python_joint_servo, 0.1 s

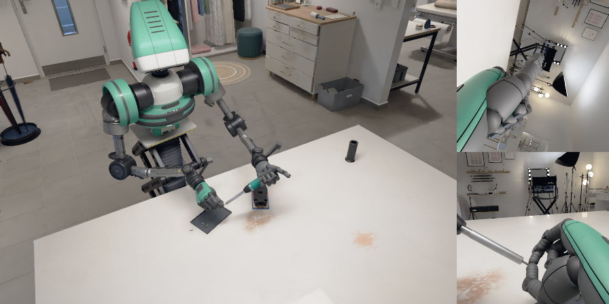R joints 10 13 -36 106 -54 -47 107, 559 -51 832, 73 35 -59, 66 -58 48, 0, tips 18 39 107, 20 51 108, 7 44 65, -10 43 57, -22 41 52. L joints 29 20 -25 89 123 -5 51, 660 85 998, 45 -63 63, -84 -5 55, 0, tips 66 -95 80, 22 -38 68, 5 -36 69, -11 -31 64, -27 -38 70. Torso joints 229. Base. Camera 1316 -553 1738, -67 47 -58, 60 80 -4
right.servo_j([0.177, 0.230, -0.632, 1.857, -0.937, -0.821, 1.870])
right.gripper.move(0.000)
right.move_thumb(0.018, 0.039, 0.107)
right.move_index(0.020, 0.051, 0.108)
right.move_middle(0.007, 0.044, 0.065)
right.move_ring(-0.010, 0.043, 0.057)
right.move_little(-0.022, 0.041, 0.052)
left.servo_j([0.503, 0.352, -0.438, 1.555, 2.141, -0.094, 0.890])
left.gripper.move(0.000)
left.move_thumb(0.066, -0.095, 0.080)
left.move_index(0.022, -0.038, 0.068)
left.move_middle(0.005, -0.036, 0.069)
left.move_ring(-0.011, -0.031, 0.064)
left.move_little(-0.027, -0.038, 0.070)
torso.move(0.229)
base.move(0.000, 0.000, 0.000)

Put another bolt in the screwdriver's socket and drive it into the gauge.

right.servo_j([0.174, 0.246, -0.638, 1.860, -0.939, -0.822, 1.887])
right.move_thumb(0.019, 0.043, 0.105)
right.move_index(0.020, 0.048, 0.106)
right.move_little(-0.021, 0.041, 0.052)
left.servo_j([0.508, 0.362, -0.449, 1.557, 2.145, -0.087, 0.899])
left.move_thumb(0.064, -0.095, 0.080)
left.move_index(0.022, -0.039, 0.064)
left.move_middle(0.005, -0.038, 0.064)
left.move_ring(-0.012, -0.034, 0.060)
left.move_little(-0.027, -0.038, 0.069)
